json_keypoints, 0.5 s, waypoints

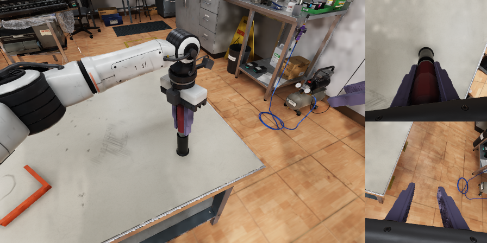R 514 -367 1048, 64 17 -75, 52 -81 26, 46. L 542 21 889, 0 0 -100, -67 -75 0, 32. Base. Camera 152 4 1304, 71 3 -70, 4 -100 0
{"right": {"points": [436.9, -387.3, 1137.9, 496.8, -339.6, 1039.7, 531.6, -393.5, 1057.3]}, "left": {"points": [542.8, 20.4, 1009.0, 525.1, 1.2, 889.0, 559.7, 40.1, 888.9]}, "base": [0.0, 0.0, 0.000]}

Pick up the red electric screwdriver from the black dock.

{"right": {"points": [436.3, -387.3, 1138.2, 496.3, -339.7, 1040.0, 531.1, -393.5, 1057.6]}, "left": {"points": [542.1, 20.7, 1074.8, 535.3, 13.2, 954.8, 548.5, 28.2, 954.8]}}
